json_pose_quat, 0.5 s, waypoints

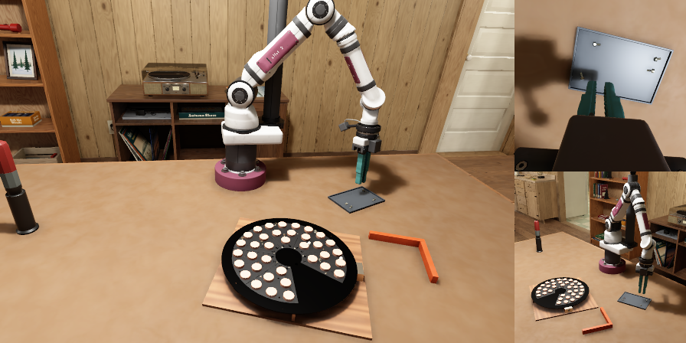R 133 360 56, 9 2 -100, 47 -88 3, 10. Camera 951 -117 520, -88 16 -46, 16 99 4
{"arm": {"position": [0.133, 0.360, 0.056], "rotation": [0.004, 0.968, 0.245, 0.047], "gripper": 0.010}}

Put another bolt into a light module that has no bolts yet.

{"arm": {"position": [0.114, 0.380, 0.027], "rotation": [-0.020, 0.957, 0.284, 0.058]}}
